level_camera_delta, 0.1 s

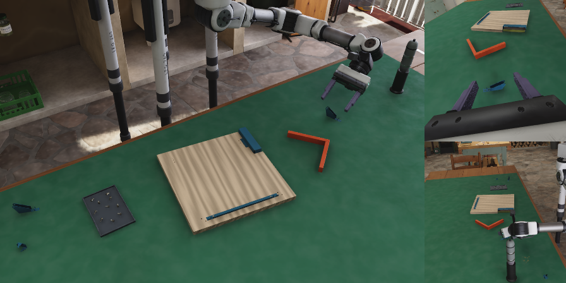R 413 839 1126, -58 53 -61, -76 -9 64, 78. Base. Camera 896, 0 67 74, 100 0 0

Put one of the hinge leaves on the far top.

R500494500500500500500 B500500500
